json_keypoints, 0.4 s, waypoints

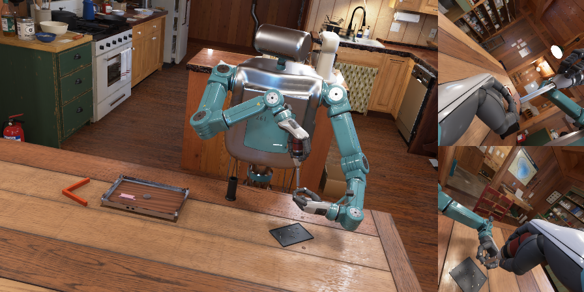R 422 111 320, 7 18 -98, 64 74 18, 26, tips 15 25 124, 23 66 125, 5 65 124. L 429 130 187, -67 -72 20, -72 69 10, 0, tips 18 -39 106, 19 -51 108, 7 -45 63. Base. Camera 1663 -41 911, -89 -10 -44, -17 98 12
{"right": {"points": [413.9, 90.1, 438.1, 407.6, 94.1, 316.1, 437.1, 128.2, 324.3], "thumb": [14.9, 24.7, 124.2], "index": [22.9, 66.2, 124.6], "middle": [5.3, 64.9, 123.8]}, "left": {"points": [508.4, 216.7, 162.7, 421.4, 137.4, 188.1, 435.7, 123.5, 186.1], "thumb": [18.1, -39.0, 106.0], "index": [19.3, -51.5, 107.6], "middle": [6.8, -44.6, 62.8]}, "base": [0.0, 0.0, 0.000]}

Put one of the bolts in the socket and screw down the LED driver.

{"right": {"points": [413.8, 90.0, 439.1, 412.3, 99.5, 318.5, 432.3, 122.6, 324.1], "thumb": [18.0, 55.7, 113.2], "index": [21.2, 52.1, 119.9], "middle": [5.3, 52.0, 117.9]}, "left": {"points": [509.2, 218.3, 170.8, 422.2, 139.0, 196.2, 436.6, 125.1, 194.3], "thumb": [18.9, -44.0, 103.0], "index": [20.1, -47.1, 105.0], "middle": [6.8, -44.1, 63.2]}, "base": [0.0, -0.1, 0.000]}
